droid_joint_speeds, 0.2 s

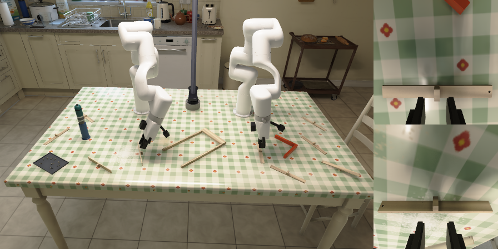R joints 31 12 -9 132 -37 44 -58, 495 -241 76, 14 -43 -89, 95 31 0, 24. L joints 31 3 -33 144 -12 34 95, 454 364 70, 0 15 -99, 100 -5 -1, 24. Camera 1507 13 891, -82 -3 -57, -4 100 1

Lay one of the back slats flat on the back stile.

[0.00, 0.00, 0.00, 0.00, 0.00, 0.00, 0.00, 0.73, -0.16, 0.00, 0.00, -0.08, 0.80, 0.13, -0.83, 0.73]
